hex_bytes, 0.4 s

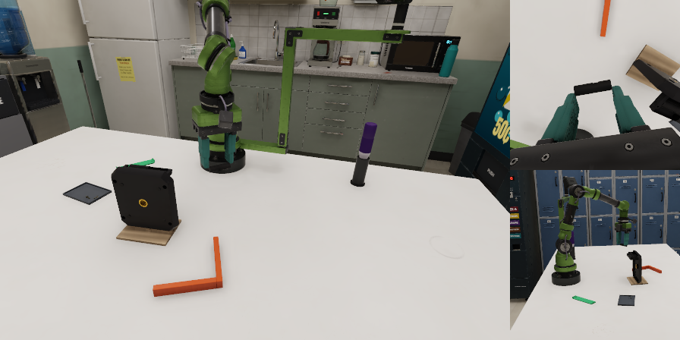R -80 275 575, -4 100 8, -88 0 -47, 48. Camera 468, 1 47 89, 100 -3 0

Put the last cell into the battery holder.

5F6A3178284088DBB3891
